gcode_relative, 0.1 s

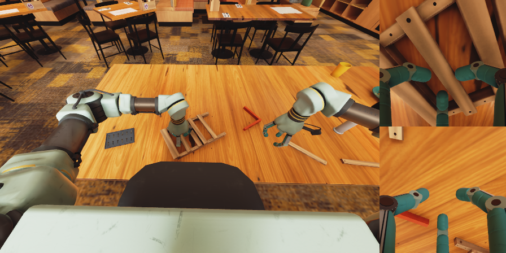R 407 -381 90, 0 0 -100, -50 87 0, 45, tips 0 -31 147, 26 15 147, -26 15 147. L 432 57 28, 0 0 -100, 49 -87 0, 36, tips 0 27 133, 22 -13 132, -22 -13 132. Base. Camera 99 0 594, 59 1 -81, 2 -100 0

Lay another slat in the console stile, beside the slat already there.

T1 G91 G1 X0.0 Y0.0 Z0.0 A0.0 B0.0 C0.0 S45.5
T2 G91 G1 X0.0 Y0.1 Z0.8 A0.0 B0.0 C0.0 S39.4
T2 M100 (thumb) 0.0 1.1 0.0
T2 M100 (index) 1.4 -0.8 0.0
T2 M100 (middle) -2.5 -0.7 0.1
